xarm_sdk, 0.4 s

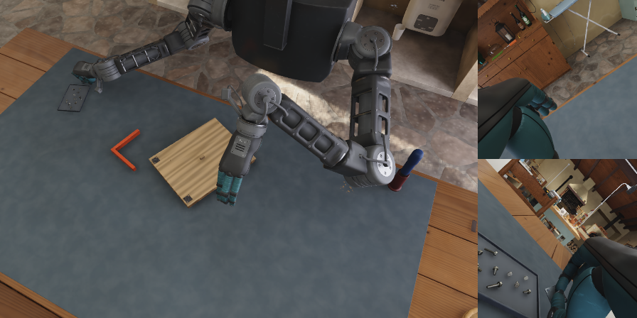R 179 -807 46, -16 -43 -89, 15 -90 41, 0, tips 17 38 106, 19 55 107, 7 45 65, -11 42 57. L 517 73 416, 0 0 -100, -100 0 0, 96, tips 15 12 123, 21 -106 124, 4 -106 125, -13 -107 122. Base. Camera 903 277 1172, -49 -24 -84, -44 90 0
right.set_servo_cartesian([178.6, -807.0, 45.5, 155.3, 12.1, 4.3])
right.set_gripper_position(0)
right.move_thumb(17.4, 38.2, 106.2)
right.move_index(18.8, 55.4, 106.9)
right.move_middle(6.7, 44.6, 64.8)
right.move_ring(-10.6, 42.4, 57.1)
left.set_servo_cartesian([517.1, 73.2, 415.7, 180.0, 0.1, -89.9])
left.set_gripper_position(850)
left.move_thumb(15.1, 12.0, 123.1)
left.move_index(21.1, -105.7, 124.2)
left.move_middle(4.0, -106.2, 125.3)
left.move_ring(-12.5, -106.9, 121.5)
base.move(0.0, 0.0, 0.0)

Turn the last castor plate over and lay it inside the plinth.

right.set_servo_cartesian([258.5, -756.3, 52.9, 147.4, 16.3, 31.0])
right.move_thumb(18.3, 41.3, 104.5)
right.move_index(19.5, 52.2, 105.5)
right.move_middle(6.6, 44.7, 64.8)
left.set_servo_cartesian([516.8, 73.2, 415.6, 180.0, 0.1, -89.9])
base.move(0.0, 0.1, 0.0)
